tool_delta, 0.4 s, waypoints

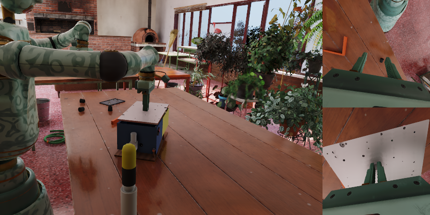R -52 301 980, -1 100 1, -19 1 -98, 8. L -412 204 1261, -7 99 -15, -94 -1 33, 52. Base. Camera 459, 1 29 96, 100 -4 0

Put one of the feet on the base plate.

R500500498500500500493 L475510526497510447500
